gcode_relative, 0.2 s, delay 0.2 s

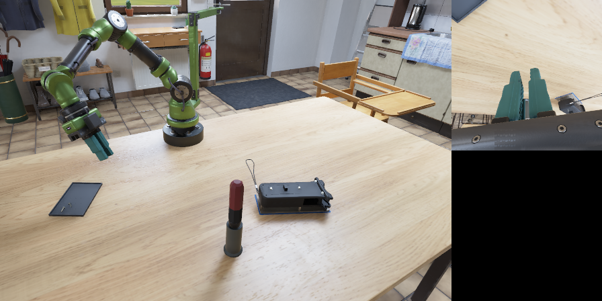R -56 -414 148, 47 -2 -88, 7 100 1, 12. Camera 453 -982 584, -22 83 -52, 96 28 3

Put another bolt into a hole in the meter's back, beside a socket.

G91 G1 X-27.9 Y-25.5 Z-23.3 A-1.5 B-6.8 C-8.6 S12.0
